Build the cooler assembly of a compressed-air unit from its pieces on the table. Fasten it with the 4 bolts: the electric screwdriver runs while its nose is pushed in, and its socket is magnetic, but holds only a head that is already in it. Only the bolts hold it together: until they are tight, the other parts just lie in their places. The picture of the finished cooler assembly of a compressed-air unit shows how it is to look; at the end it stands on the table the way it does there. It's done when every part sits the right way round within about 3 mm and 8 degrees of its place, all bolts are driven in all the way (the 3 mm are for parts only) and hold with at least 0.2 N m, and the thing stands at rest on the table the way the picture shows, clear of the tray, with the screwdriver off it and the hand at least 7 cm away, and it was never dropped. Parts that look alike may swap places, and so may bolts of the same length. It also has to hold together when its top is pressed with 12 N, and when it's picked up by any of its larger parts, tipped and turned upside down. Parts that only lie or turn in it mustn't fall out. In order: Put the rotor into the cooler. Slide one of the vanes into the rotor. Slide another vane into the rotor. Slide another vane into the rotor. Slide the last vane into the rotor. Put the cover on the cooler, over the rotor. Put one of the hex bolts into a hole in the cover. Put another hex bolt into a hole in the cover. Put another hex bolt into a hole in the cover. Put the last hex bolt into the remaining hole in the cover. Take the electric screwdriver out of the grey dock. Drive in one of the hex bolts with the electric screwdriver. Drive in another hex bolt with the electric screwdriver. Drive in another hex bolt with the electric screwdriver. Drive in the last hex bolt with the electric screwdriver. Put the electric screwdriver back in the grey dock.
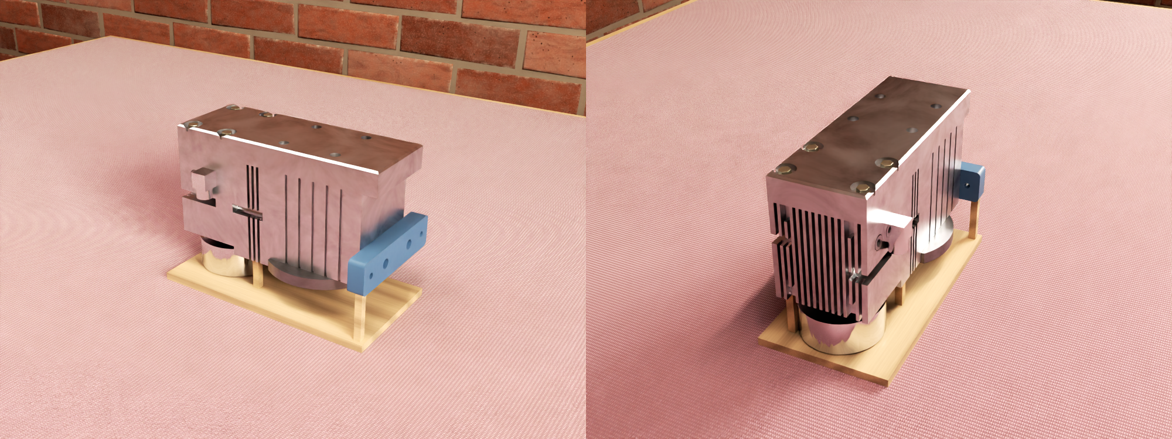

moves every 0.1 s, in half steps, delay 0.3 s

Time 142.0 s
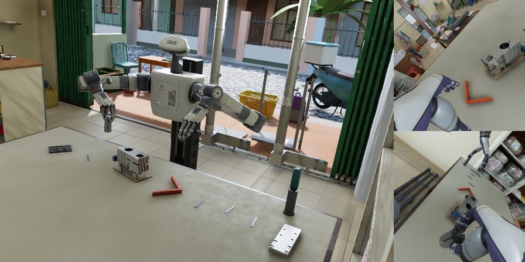C520 R397642667500600501580500441028t516525624i523569625m505568625r490543556l478542551e343617750 L503635613500600500574500568096t515512623i521394624m504394625r487393622l472396602e584627662

R546494446496538493500e516486464
R547494450496538493500 Le499502498
R545494450496538493500e519486459
R543498449496538493500t502535486
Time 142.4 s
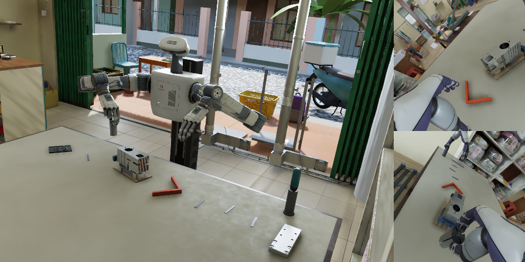C520 R406641655504600499561496421028t516525624i523569625m505568625r490543556l478542551e346616742 L503635613500600500574500568096t515512623i521394624m504394625r487393622l472396602e584627662

R542492445495538491500
R544498451495536491500
R544496451496536493500
R542496452496536493500
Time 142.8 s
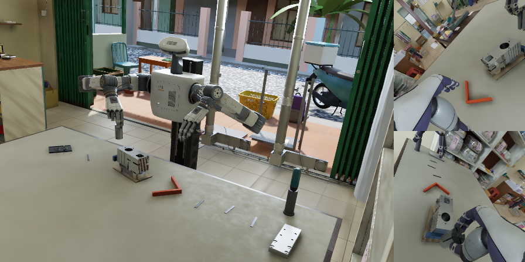C520 R417641643510599494534491407028t515525624i523569625m505568625r490543556l478542551e352613731 L503635612500600500574500568096t515512623i521394624m504394625r487393622l472396602e584628662

R539500457498532492500e535492456
R531506465498526494500 Le502494501
R522510476497518497500
R510512486498512499500
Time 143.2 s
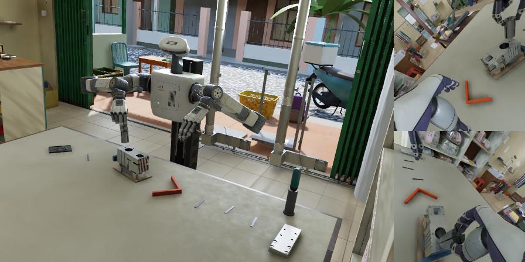C520 R426641633513599489510488401028t515525624i523568625m505568625r490543556l478542551e359612721 L503635613500600500574500568096t515512623i521394624m504394625r487393622l472396602e584629662

R505514496
R502508499
hold
R501498502
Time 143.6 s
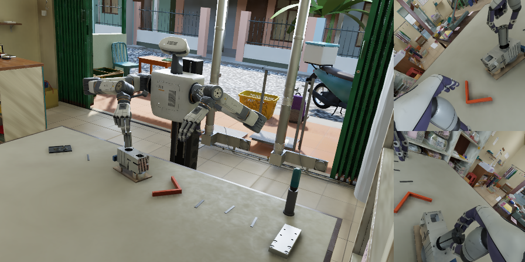C520 R429644629513598487500487401028t515525624i523568625m505568625r490543556l478542551e362613717 L503635613500600500574500568096t515512623i521394624m504394625r487393622l472396602e584628662

hold
hold
hold
hold
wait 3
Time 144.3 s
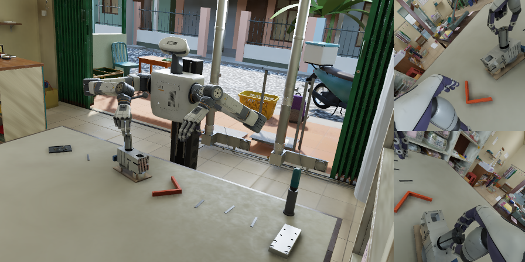C520 R429645629513598487501487401028t515525624i523568625m505568625r490543556l478542551e362614717 L503635613500600500574500568096t515512623i521394624m504394625r487393622l472396602e584628662

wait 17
Ri499481494
hold
hold
hold
hold
hold
hold
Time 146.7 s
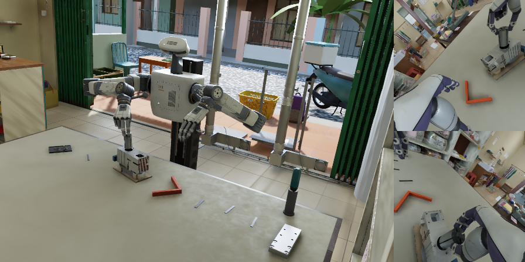C520 R429645629513598487501487401028t514525624i525568625m506569625r490543556l478542551e362614717 L503635613500600500574500568096t515512623i521394624m504394625r487393622l472396602e584628662

hold
hold
hold
hold
hold
hold
Rt504536486
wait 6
Rt505536485i496481493
hold
hold
Rt505536486
Ri498481494
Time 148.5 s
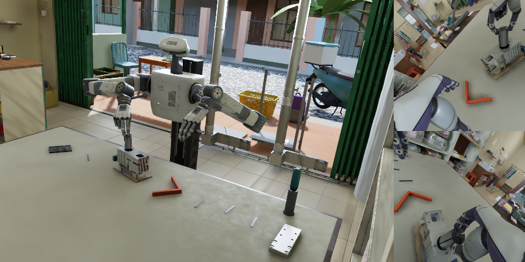C520 R429645629513598487501487401028t515525624i523568625m506568625r490543556l478542551e362614717 L503635613500600500574500568096t515512623i521394624m504394625r487393622l472396602e584628662

hold
hold
hold
hold
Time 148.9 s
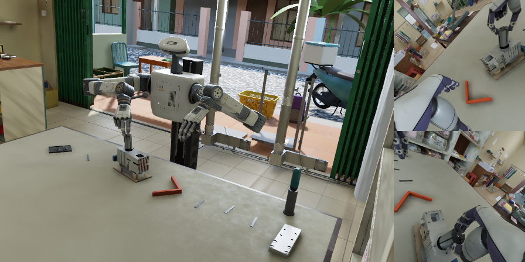C520 R429645629513598487501487401028t516525624i523568625m505568625r490543556l478542551e362614717 L503635613500600500574500568096t515512623i521394624m504394625r487393622l472396602e584628662

hold
Rt503536485
hold
hold
Rt504536486
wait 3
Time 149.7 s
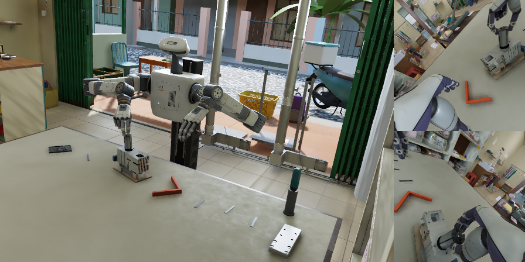C520 R429645629513598487501487401028t515525624i523568625m505568625r490543556l478542551e362614717 L503635613500600500574500568096t515512623i521394624m504394625r487393622l472396602e584628662

hold
hold
hold
hold
hold
hold
hold
hold
hold
hold
hold
hold
hold
hold
hold
hold
hold
hold
hold
hold
hold
hold
hold
Rt503536486
hold
hold
hold
hold
hold
Rt504536486
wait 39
Rt505536486
hold
hold
Rt504536486
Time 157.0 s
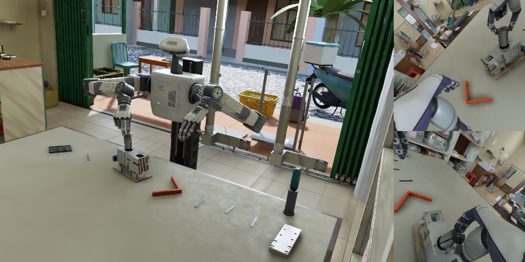C520 R429645629513598487501487401028t515525624i523568625m505568625r490543556l478542551e362614717 L503635613500600500574500568096t515512623i521394624m504394625r487393622l472396602e584628662

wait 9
Rt503536486
hold
hold
hold
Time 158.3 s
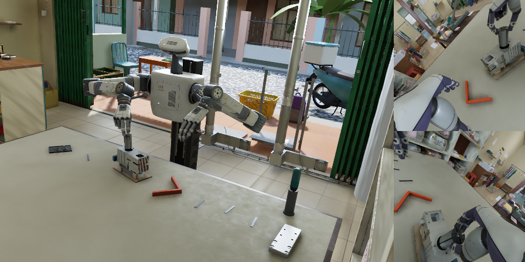C520 R429645629513598487501487401028t515525624i523568625m505568625r490543556l478542551e362614717 L503635613500600500574500568096t515512623i521394624m504394625r487393622l472396602e584628662

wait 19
R500500500499500498500
R500504500498500494500
R500508500500500494500
R500508500500500494500
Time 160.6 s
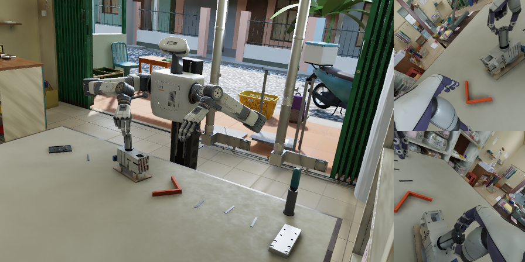C520 R429645629513598487501487401028t515525624i523568625m505568625r490543556l478542551e362614717 L503635613500600500574500568096t515512623i521394624m504394625r487393622l472396602e584628662

R501504502
R499500502
R499498504
R499500504
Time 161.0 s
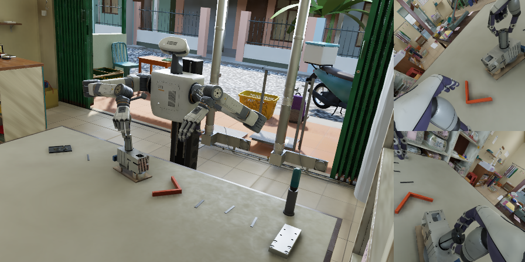C520 R429647629518598487500487401028t515525624i523568625m505568625r490543556l478542551e362616718 L503635613500600500574500568096t515512623i521394624m504394625r487393622l472396602e584628662

R499500502
R498500501501500502500i498481493
R500500500503500503500
R502500501504500505500
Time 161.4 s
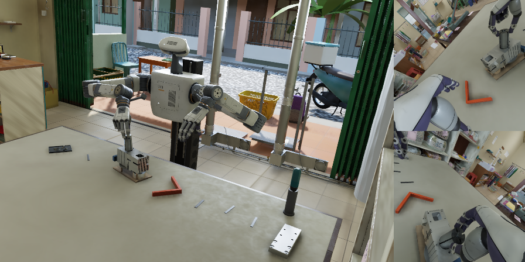C520 R429648630518598487500487401028t515525624i523568625m505568625r490543556l478542551e361616719 L503635613500600500574500568096t515512623i521394624m504394625r487393622l472396602e584628662

R506500498506500506500t504536486
R507502496509498508500
R506502494509500508500
R506502494509500508500
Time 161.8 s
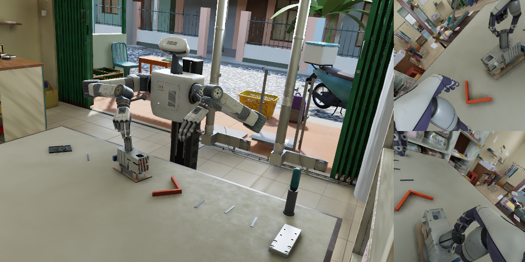C520 R429648629514598489500489401028t515525624i523568625m505568625r490543556l478542551e362615717 L503635613500600500574500568096t515512623i521394624m504394625r487393622l472396602e584628662

R507504496509500508500
R507506496509500508500
R505506496506500506500
R503506497504500505500
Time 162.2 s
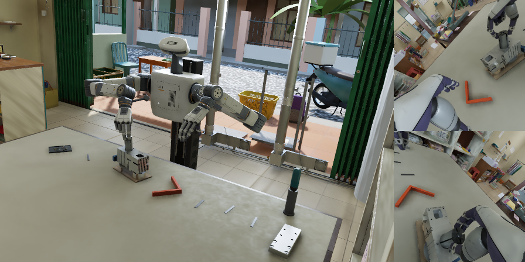C520 R430649628510599495501495400028t515525624i523568625m505568625r490543556l478542551e365614714 L503635613500600500574500568096t515512623i521394624m504394625r487393622l472396602e584628662

R501506498
R499506498
R500508500
R500508500t505536486
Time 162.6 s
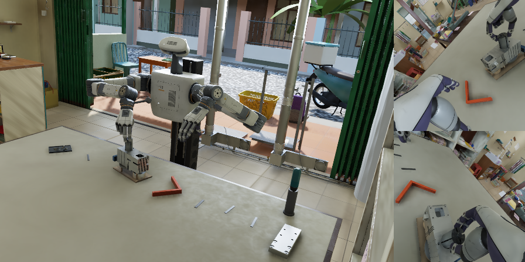C520 R431652627505600499501499400028t515525624i523568625m505568625r490543556l478542551e368613711 L503635613500600500574500568096t515512623i521394624m504394625r487393622l472396602e584628662

R502508499
R500508500
R501508502m500483493
R501506502
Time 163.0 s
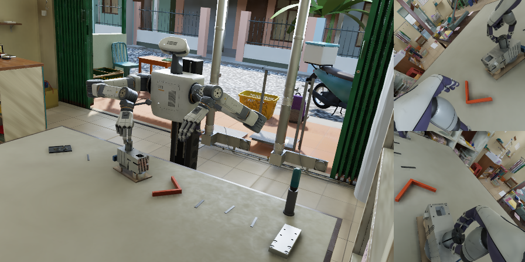C520 R431654627505600499501499400028t515525624i523568625m505568625r490543556l478542551e368614711 L503635613500600500574500568096t515512623i521394624m504394625r487393622l472396602e584628662

R501508502
R500508500
R501510502
R501508502
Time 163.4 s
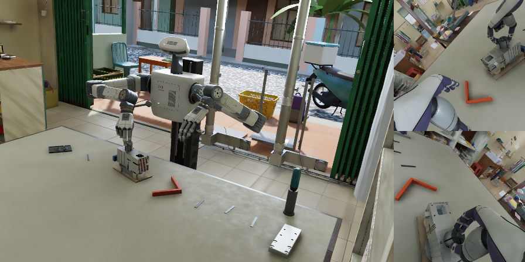C520 R431656627505600499501499400028t515525624i523568625m506568625r490543556l478542551e368615711 L503635613500600500574500568096t515512623i521394624m504394625r487393622l472396602e584628662

R501508502
R500508500
R500508500e498500501
R500508500t503536486 Le500500500
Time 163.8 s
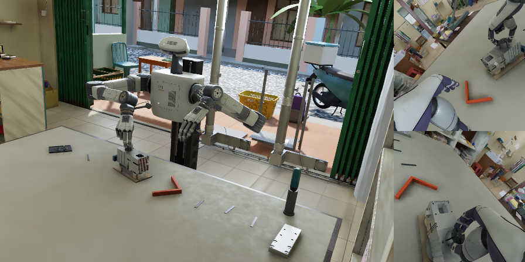C520 R431658627505600499501499400028t515525624i523568625m506568625r490543556l478542551e368617711 L503635613500600500574500568096t515512623i521394624m504394625r487393622l472396602e584628662

R500506500
R500504500
hold
R498500501
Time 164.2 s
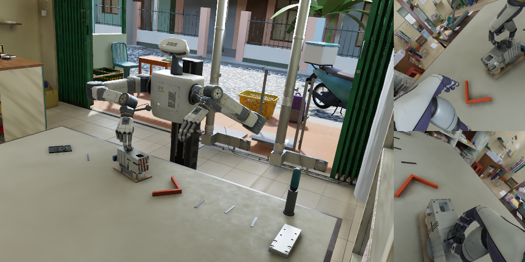C520 R431661627505600499501499400028t515525624i523568625m506568625r490543556l478542551e368617711 L503635612500600500574500568096t515512623i521394624m504394625r487393622l472396602e583629662

hold
hold
hold
hold
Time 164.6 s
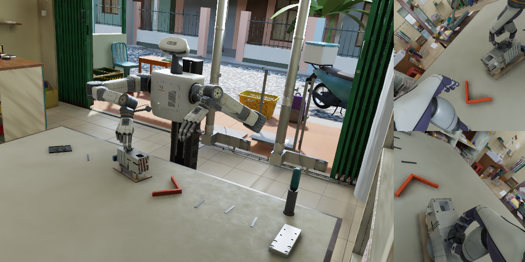C520 R431662627505600499501499400028t515525624i524568625m506568625r490543556l478542551e368617711 L503635613500600500574500568096t515512623i521394624m504394625r487393622l472396602e584628662

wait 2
Rt503532488i498483495m500484494
Rt502524493i498487497m501488496
Rt501519495i498490497m501491497
R500500500t500510498i498493498m501495498r500501498l500501498
Rt500504499i499497499m500498499
Rr500500501l500500501
Rr500499503l501499502
Rl501499503
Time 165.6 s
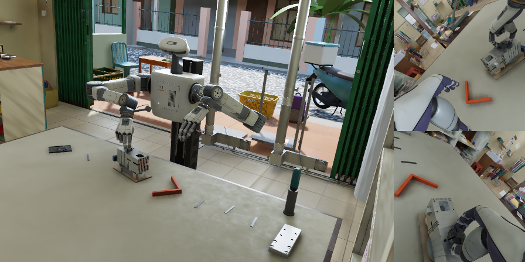C520 R431662627505600499501499400030t515523624i523568625m507569625r490543555l478542550e368617711 L503635613500600500574500568096t515512623i521394624m504394625r487393622l472396602e584628662

Rt500504500i500498500m500498500r500499502l501499502
Rt500502500m500498500
Rt500502500i501499500
Rt500502500i500498500m500498500
